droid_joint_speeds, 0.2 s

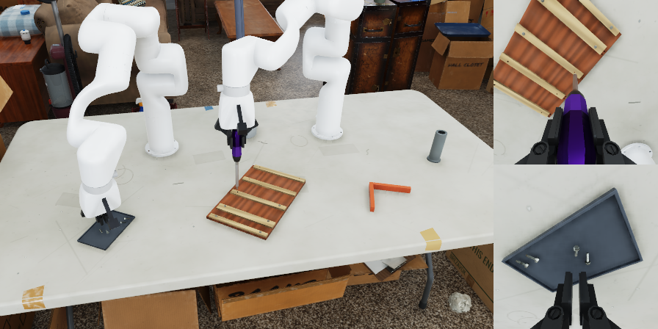R joints -6 22 -13 118 -8 53 -37, 487 -503 54, -26 -12 -96, 42 -91 0, 7. L joints 33 14 21 103 -7 63 56, 399 -95 214, 3 -1 -100, 0 -100 1, 27. Camera 1471 -266 861, -81 15 -56, 18 98 0

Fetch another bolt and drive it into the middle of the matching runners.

[0.00, 0.00, 0.00, 0.00, 0.00, 0.00, 0.00, 0.90, -0.01, 0.00, 0.00, 0.04, 0.00, -0.05, 0.00, 0.98]
